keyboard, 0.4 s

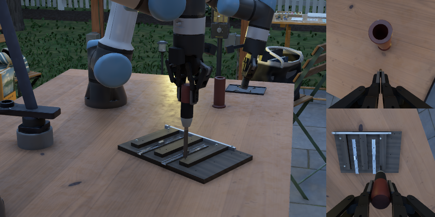R 62 364 1236, 0 100 0, 72 0 -69, 31. L 287 476 1753, -21 97 -14, -8 13 99, 2. Camera 1324, 0 31 95, 100 0 0

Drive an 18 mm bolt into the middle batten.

R> s1 x21 L> a40 r1 s80 k3 q6 j7 x1
